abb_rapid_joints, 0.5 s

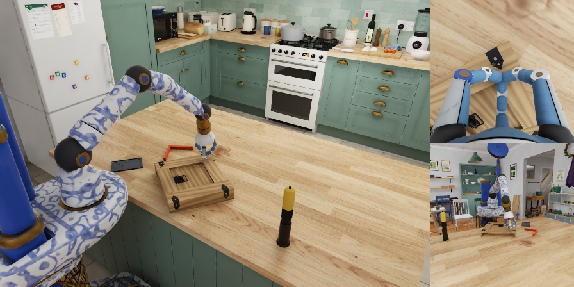R joints 1 52 -16 82 32 41 57, 640 -88 75, 19 10 -98, -1 -99 -10, 0, tips 0 -8 132, 7 4 132, -7 4 132. Torso joints 534. Base. Camera -384 -886 868, 71 51 -49, 59 -81 0
MoveAbsJ [1.5,52.4,-16.4,82.3,32.2,41.1,57.0], vmax, fine, tool0;
g_MoveTo 0.0;
Set_thumb [0.0,-8.1,131.5];
Set_index [6.5,3.6,131.6];
Set_middle [-7.4,3.5,132.4];
Set_torso [534.1];
Set_base [0.0,0.0,0.0];

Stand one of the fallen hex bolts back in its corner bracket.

MoveAbsJ [0.3,54.9,-16.9,77.9,31.9,42.8,59.5], vmax, fine, tool0;
Set_thumb [0.0,-6.0,130.0];
Set_index [3.1,1.5,129.0];
Set_middle [-4.2,2.3,129.7];
